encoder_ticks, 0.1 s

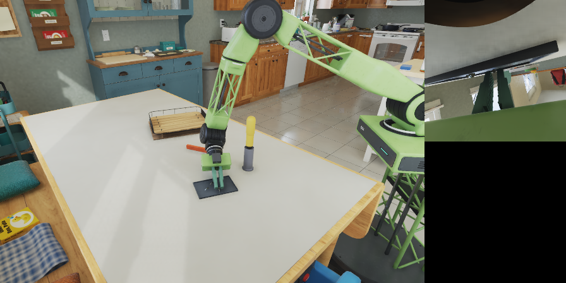R joints -7 60 105 76 63 16, 788 299 11, -20 84 -50, -97 -23 0, 10. Torso joints 643. Base. Camera 725 1042 600, 10 -88 -47, -99 -12 -1
1969,2732,3244,2915,2759,2236,10,643,0,0,2048

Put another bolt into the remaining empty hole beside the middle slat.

1969,2736,3243,2916,2758,2233,10,643,0,0,2048
